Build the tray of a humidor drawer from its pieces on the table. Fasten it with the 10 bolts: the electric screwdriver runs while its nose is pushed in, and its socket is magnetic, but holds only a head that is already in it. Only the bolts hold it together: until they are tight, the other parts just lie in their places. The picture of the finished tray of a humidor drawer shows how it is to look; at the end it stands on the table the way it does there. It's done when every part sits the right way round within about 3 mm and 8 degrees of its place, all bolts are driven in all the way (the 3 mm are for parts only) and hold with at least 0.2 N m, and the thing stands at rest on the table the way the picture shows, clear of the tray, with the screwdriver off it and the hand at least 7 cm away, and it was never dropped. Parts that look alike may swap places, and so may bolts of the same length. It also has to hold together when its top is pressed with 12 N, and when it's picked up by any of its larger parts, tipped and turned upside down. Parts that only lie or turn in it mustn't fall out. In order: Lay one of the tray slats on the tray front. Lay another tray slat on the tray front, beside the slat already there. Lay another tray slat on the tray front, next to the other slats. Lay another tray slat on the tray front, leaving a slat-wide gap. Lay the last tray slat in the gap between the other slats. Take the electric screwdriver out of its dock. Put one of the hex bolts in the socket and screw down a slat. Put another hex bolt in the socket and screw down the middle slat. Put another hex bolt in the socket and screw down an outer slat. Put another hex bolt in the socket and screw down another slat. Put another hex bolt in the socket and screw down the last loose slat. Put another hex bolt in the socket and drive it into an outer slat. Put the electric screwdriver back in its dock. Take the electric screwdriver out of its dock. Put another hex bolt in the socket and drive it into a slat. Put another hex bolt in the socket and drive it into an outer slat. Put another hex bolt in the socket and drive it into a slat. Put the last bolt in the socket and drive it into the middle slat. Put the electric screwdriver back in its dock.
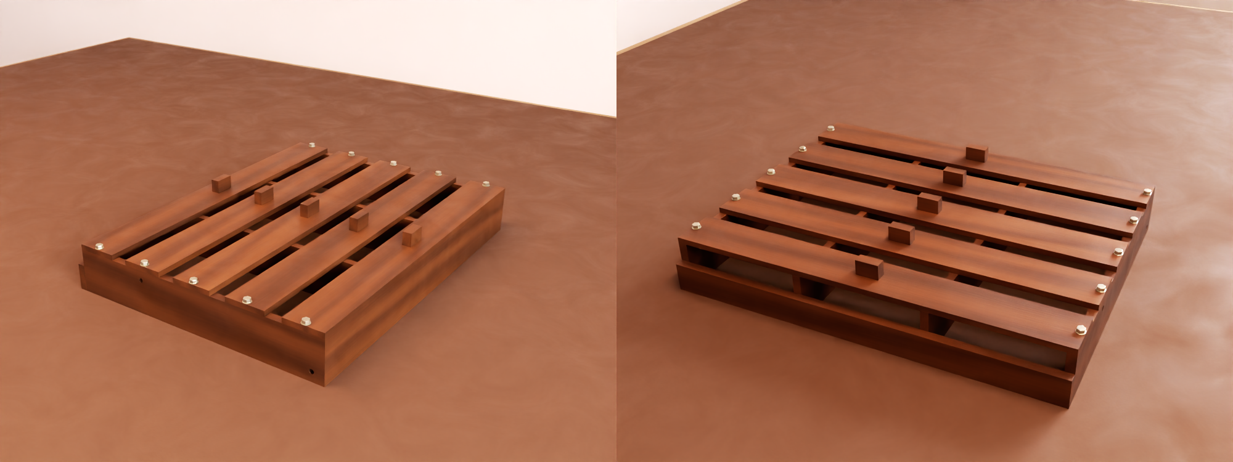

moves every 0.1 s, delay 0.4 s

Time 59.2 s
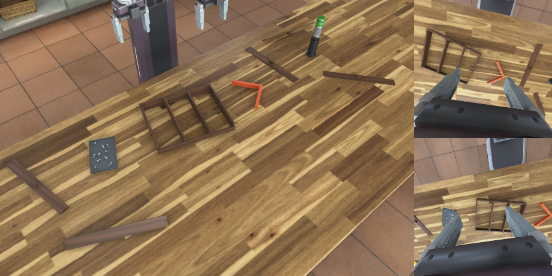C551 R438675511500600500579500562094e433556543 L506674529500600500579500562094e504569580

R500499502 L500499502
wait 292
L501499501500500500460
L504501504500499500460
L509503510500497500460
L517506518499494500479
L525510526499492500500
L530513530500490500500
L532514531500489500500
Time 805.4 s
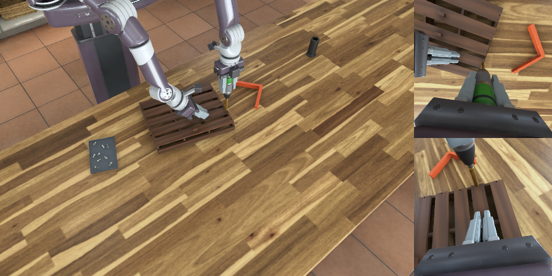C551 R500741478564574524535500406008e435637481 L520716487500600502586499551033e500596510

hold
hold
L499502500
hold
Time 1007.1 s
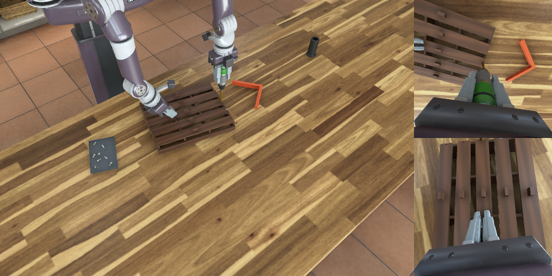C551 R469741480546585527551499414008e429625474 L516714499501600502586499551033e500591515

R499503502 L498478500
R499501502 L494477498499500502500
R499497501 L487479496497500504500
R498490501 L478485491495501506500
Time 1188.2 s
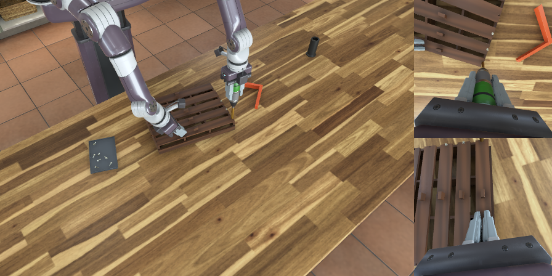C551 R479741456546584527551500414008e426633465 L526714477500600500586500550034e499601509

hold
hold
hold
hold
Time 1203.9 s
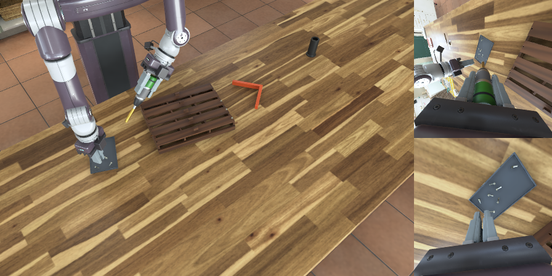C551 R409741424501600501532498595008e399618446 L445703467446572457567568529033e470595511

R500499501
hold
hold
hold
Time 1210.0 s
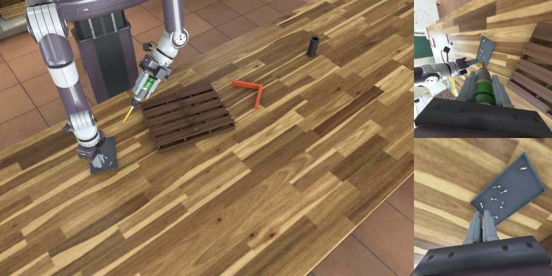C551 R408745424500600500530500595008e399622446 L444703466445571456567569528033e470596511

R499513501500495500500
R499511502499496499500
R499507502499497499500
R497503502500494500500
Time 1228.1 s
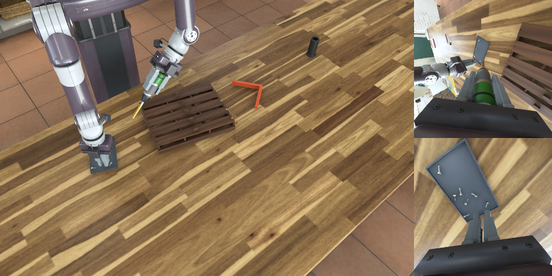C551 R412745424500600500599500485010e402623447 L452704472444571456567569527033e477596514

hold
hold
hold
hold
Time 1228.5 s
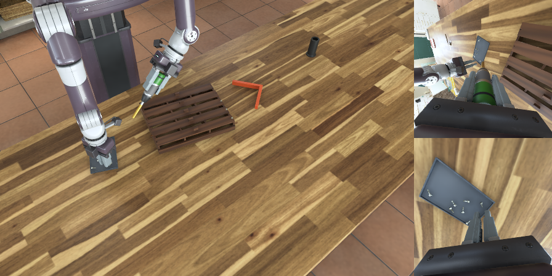C551 R414745424500600500588500453010e403623448 L452704472444571456567569527033e477596514

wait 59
R500500501500500500497
R501503502
R501507502500499499500
R500511502500498499500
R500511502500498500500
R501508502500498500500
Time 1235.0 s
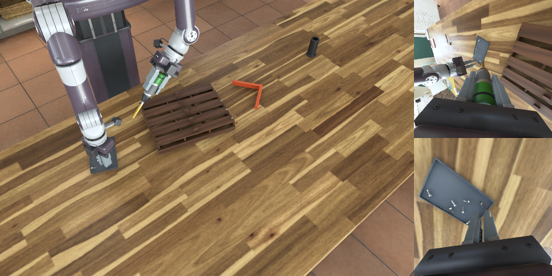C551 R414746424500600500588500453004e403623448 L452704472444571456567569527033e477596514

R501505503500500500500
R502502503499503500500
R502501505500508500500
R501500508500516500500
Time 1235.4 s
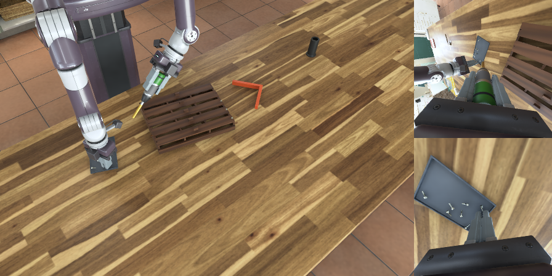C551 R414750425500600500589500455004e403628448 L452704472444571456567569527033e477596514

R501500509500521500500
R502500508500520500500
R502499506500516500500
R501500504500509500500
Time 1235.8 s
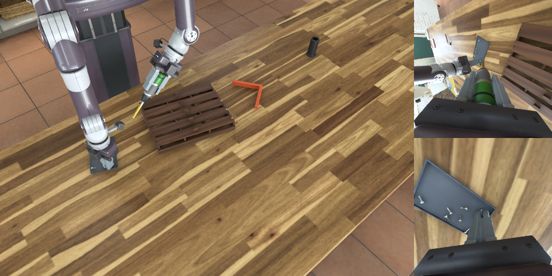C551 R415752426500600500587500451004e404629449 L452704472444571456567569527033e477596514

R500501503
R500502502
hold
hold
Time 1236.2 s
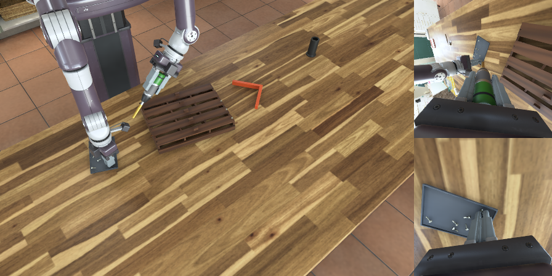C551 R415752429500600500570500429004e405629450 L452704472444571456566569527033e477596514

R500500501500500500495
hold
hold
hold
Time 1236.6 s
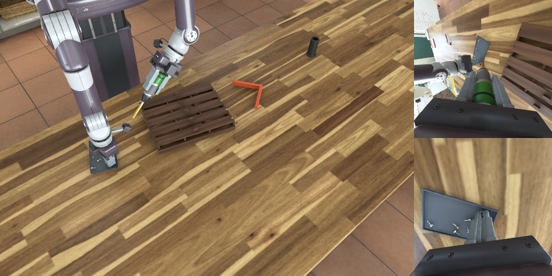C551 R415753430500600500568500427004e405630450 L452704472444571456567569527033e477596514

hold
hold
hold
hold
hold
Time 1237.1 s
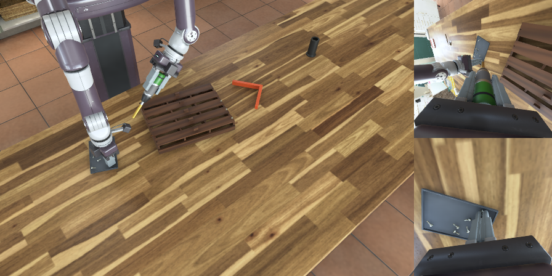C551 R416753429500600500568500427002e405630450 L452704472444571456566569527033e477596514

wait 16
R500499501 L499498501
R500495501 L493498497
R500489501500500499500 L486499493
R500481501500500498500 L475501487
R499477503501501497500 L466502483
R498479506503502493500 L468503484
R497484509505503489500 L476504487
R498486512506504486500 L481504489
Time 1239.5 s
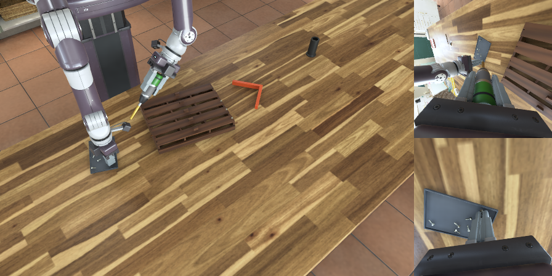C551 R416751430501600500568500427002e405627450 L449704470444571456567569528033e474596513

R498486517508505481500 L486503493
R498485522510506476500 L492502496
R498485521512506474500 L497501499
R497486518512506475500
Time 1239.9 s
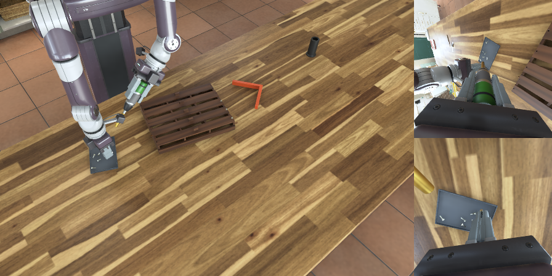C551 R415743432510599504566496425002e401619448 L436706463444571457567569527033e465599509

R498489514509505480500e470511492
R499492509506503487500
R500496506503501494500
hold
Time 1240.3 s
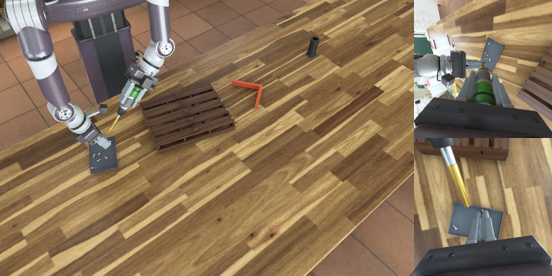C551 R414737439541590515557488419002e386618447 L432708460444571456566569528033e461601507

R500499502
hold
hold
hold
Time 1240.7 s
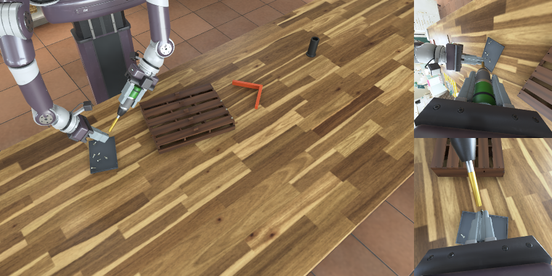C551 R413734443559578521550486415002e377621445 L432708460444571456567569528033e461601507

hold
hold
hold
hold
hold
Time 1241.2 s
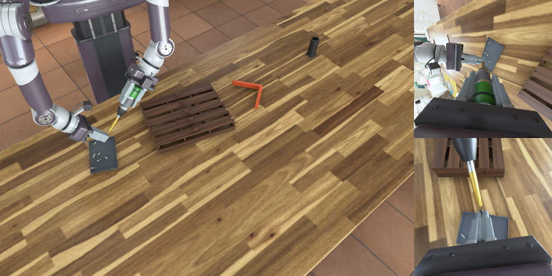C551 R413734443559578521550486415002e377621445 L432708460444571456567569527033e461601507

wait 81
L500499501
L499500501
L498500500
R500498501 L497501499
L497502499
L498503500
L498502500
L498501500
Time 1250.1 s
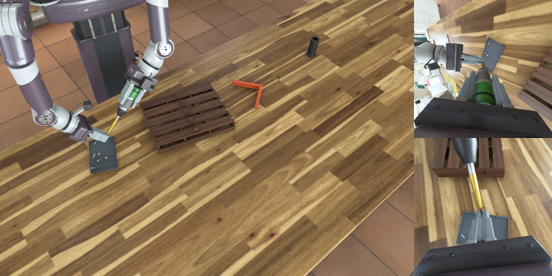C551 R413734443559578521550486415002e377621445 L432708460444571456567569527033e461602507

R501499502501500499500 L498501499
L497502499
L497502499
L497501499
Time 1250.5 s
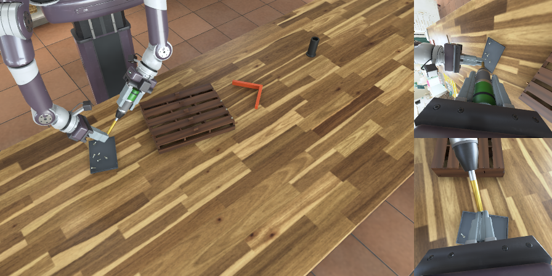C551 R413734443559578521550486415002e377621445 L431710459444571456567569527033e460604507

R502497504 L498500499499500501500
L498501500
L499499501
L500498502
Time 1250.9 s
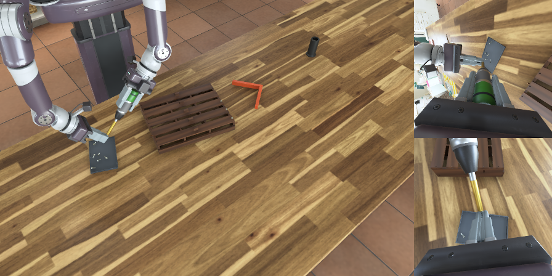C551 R412734443559578521550486414002e377621445 L430711458445571456567569528033e460604506

L500497502
L500497502
hold
R501498502500500500500 L500498501
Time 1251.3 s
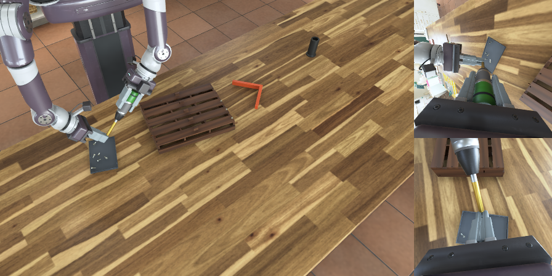C551 R412734443559578521550486414002e377621445 L430711458444571456566569528033e460605506

hold
R501499502
hold
hold
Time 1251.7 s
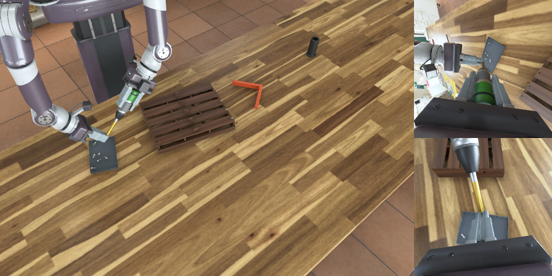C551 R413734443559578522550486414002e377621445 L430710458445571456567569528033e460604506

hold
hold
hold
hold
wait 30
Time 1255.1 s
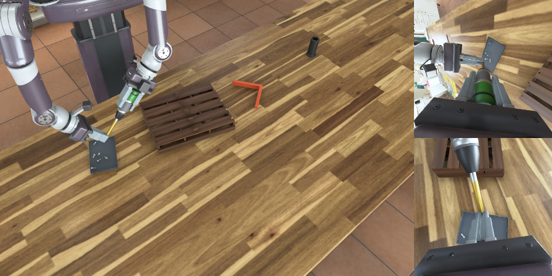C551 R413734443559578521550486414002e377621445 L430710458444571456567569528033e460604506

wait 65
R501499502500500500514
R501500502500500500508
hold
R500498501 L501498502
R498497501 L503496503
R498496502 L507493506501500500500
R500495505 L513491509502500499500
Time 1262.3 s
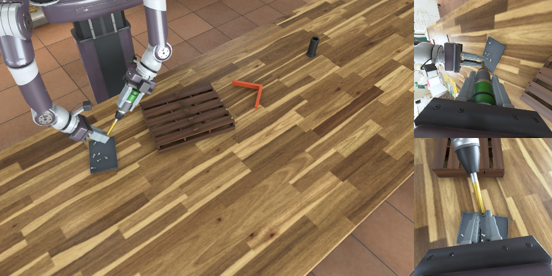C551 R413734443559578522550486414010e377621445 L430710458444571457566570527033e460604506

R509496512500500501500 L521490511504501498500
R522498520501500502500 L527492515506501497500
R530500526502500503500 L532492517508501496500
R532501529501500503500 L535493518509501495500
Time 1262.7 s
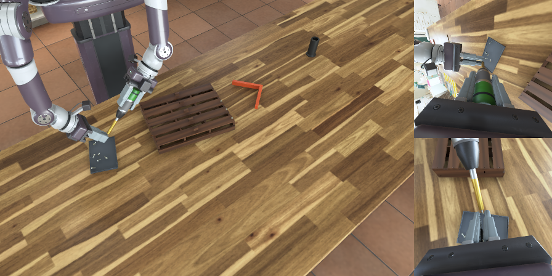C551 R412733443559578522550486414010e377620445 L432709459444571457566570528033e461603507

R534501530501500502500 L536493518510501494500
R534500531501500502500 L534495518510501494500
R534500532501500503500 L534496517510501495500
R533500531501500502500 L536496517510501495500
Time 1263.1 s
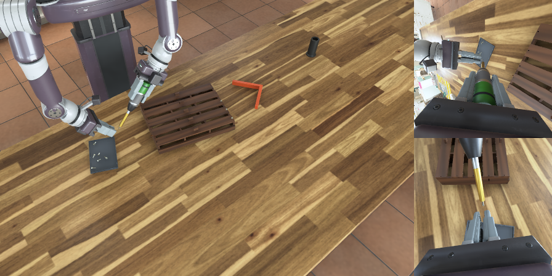C551 R420733451557579523550489414010e385618447 L442706465447577464570564533033e468596508

R533500531501500502500 L536496517510501494500
R533500532501500502500 L535495516510502494500
R534500532502500502500 L533495516509501494500
R534499530502501502500 L533496517509501494500
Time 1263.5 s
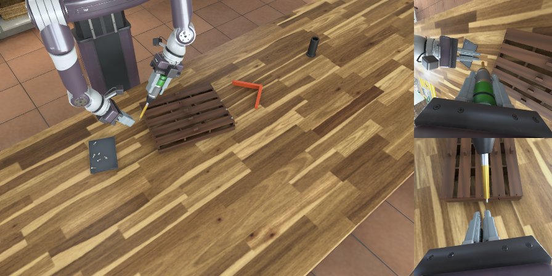C551 R434734464553581524551492414010e401617455 L457704472453585477575553540033e476590509

R533499529501501502500 L533496518507501493500
R532501529501500502500 L531497521505500492500
R527504525 L530497523503499491500
R519509518501500501500 L528498524502500490500
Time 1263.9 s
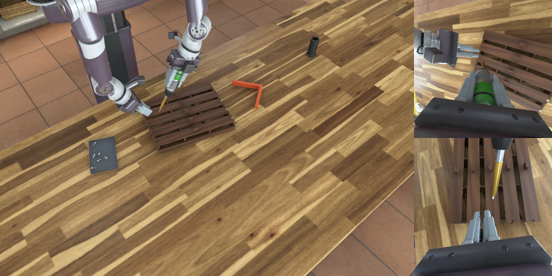C551 R447734476550583525551496414010e417617466 L471703478458590489579542545033e483586509

R510513510 L527497524501500490500
R503513503 L526497525501499490500
R500511500 L526497525501499490500
R499507500 L527499525501500490500
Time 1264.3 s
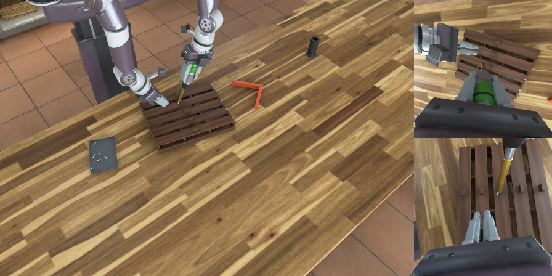C551 R462735489547584526550499414010e428618478 L486702488469595498583528549033e488583513

R498504501 L528499525501500490500e513495508
R498504501 L528501525501499490500
R498505501 L524504520500499492500
L517507514500500494500
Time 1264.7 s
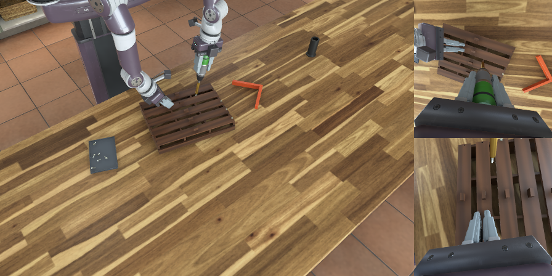C551 R465741492546585527550500414010e430624481 L498701499483599499585515550033e492579519

L510506507
L503506502500500498500
L499503501
L498500501
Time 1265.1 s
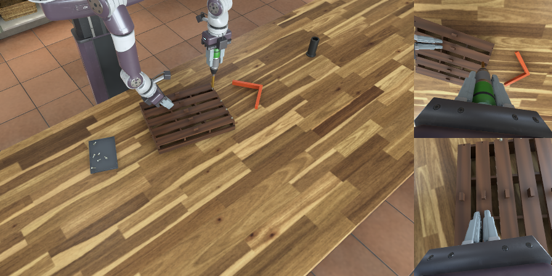C551 R465741492547584527550500414010e430624481 L508702508495600499586504551033e497578523

hold
hold
hold
hold
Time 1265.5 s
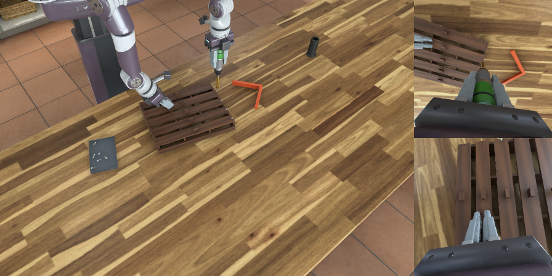C551 R465741492547584527550500414010e430624481 L512706511500600499586500551033e499581523

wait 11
L499499500
hold
hold
hold
hold
hold
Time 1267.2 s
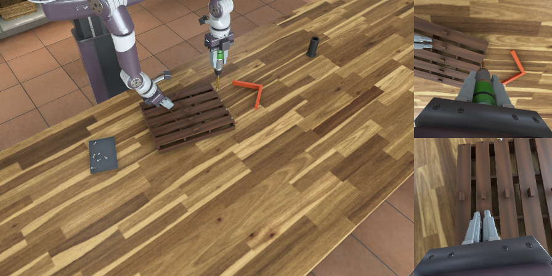C551 R465741492547584527550500414010e430624481 L512706511500600499586500551033e499581523

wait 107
R498503501 L498500500
R498501501 L498502500
R498499501 L497505501
R498497501 L496506501
L496505501
R499498501 L497503501
L497502501
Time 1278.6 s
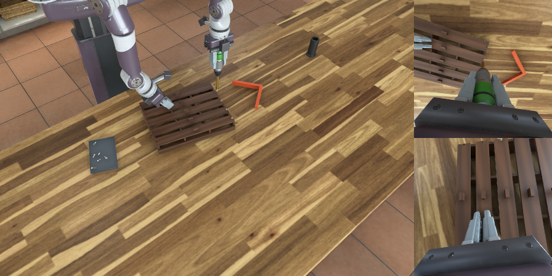C551 R465741492546584527550500414010e430624481 L512707511500600499586500551033e499582523

L498501501
hold
hold
L498498501
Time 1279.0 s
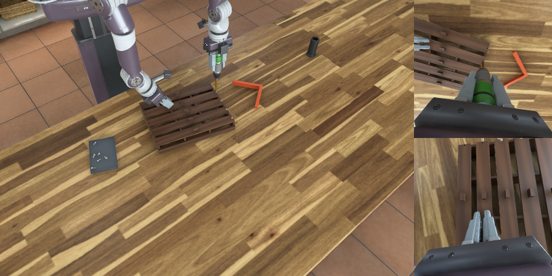C551 R465741492546584527550500414010e430623481 L511710511500600499586500551033e500584522

hold
hold
hold
hold
hold
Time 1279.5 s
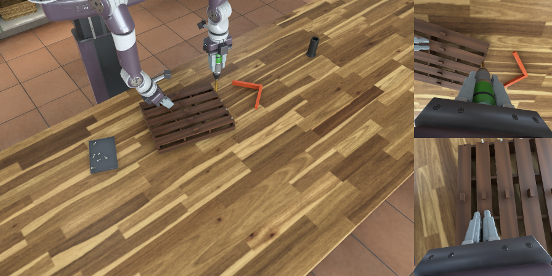C551 R465741492546584527550500414010e430623481 L511710511500600499586500551033e500585522

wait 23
L500500500
L501502501
L500502501
L498501501
L498502500
L498503500
L498503501
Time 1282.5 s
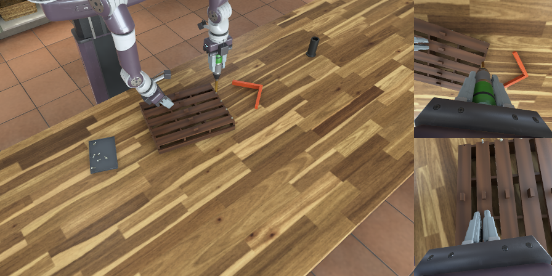C551 R465741492546584527550500414010e430623481 L511711511499600499586501551033e500585522

L499498500
L500498500
hold
hold
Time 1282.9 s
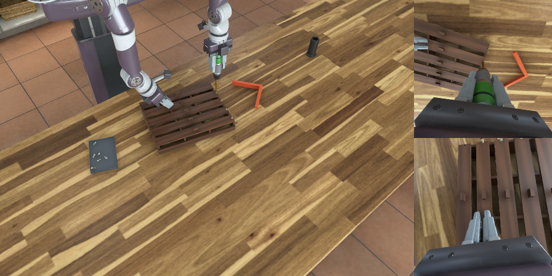C551 R465741492546584527550500414010e430623481 L511711511500600499586500551033e500586521

hold
hold
hold
hold
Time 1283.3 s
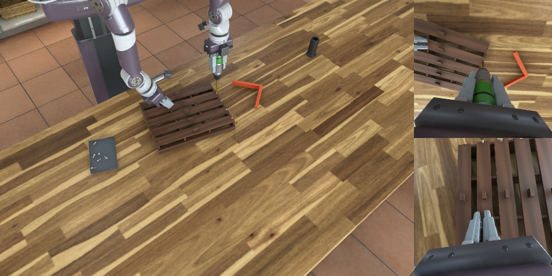C551 R465741492546585527550500414010e430623481 L512712511500600499586501550033e500586522

hold
hold
hold
hold
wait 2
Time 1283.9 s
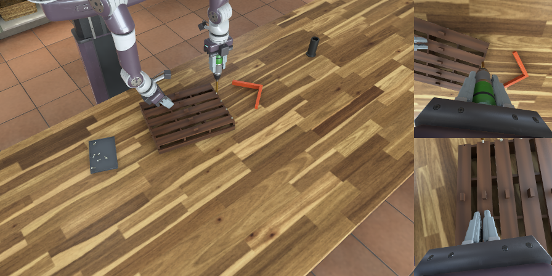C551 R465741492546584527550500414010e430623481 L512711511500600499586500551033e500586522

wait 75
L499499500
hold
L498498500
hold
L498499500
L498500501
L499500502
hold
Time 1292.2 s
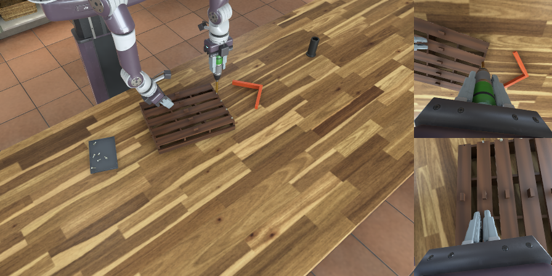C551 R465741492546584527550500414010e430623481 L511712511500600499586500551033e500586521

L499498501
L498498501
L497499502
hold
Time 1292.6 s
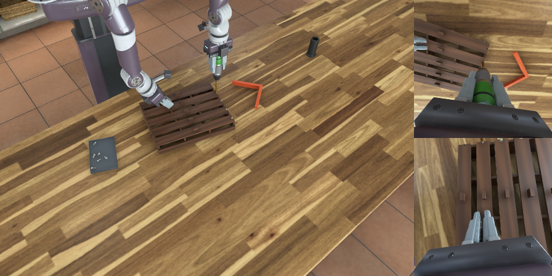C551 R465741492546584527550500414010e430623481 L511712511500600499586500550033e500587521

hold
hold
L498498501501500500500
L499498501
